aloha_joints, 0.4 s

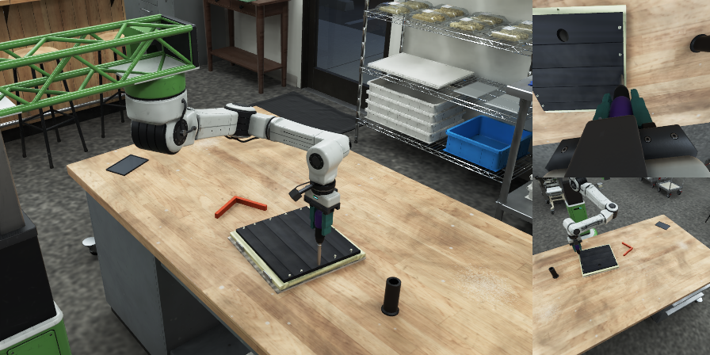R joints -28 72 94 106 -72 -91 -79, 694 -199 167, 0 0 -100, 0 -100 0, 35. Torso joints 469. Base. Camera -260 -1133 1077, 55 68 -49, 77 -63 -1
[-0.481, 1.258, 1.636, 1.855, -1.254, -1.596, -1.376, 0.37, 0.469, 0.000, 0.000, 0.000]

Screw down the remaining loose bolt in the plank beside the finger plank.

[-0.470, 1.285, 1.591, 1.833, -1.289, -1.623, -1.354, 0.00, 0.469, 0.000, 0.000, 0.000]
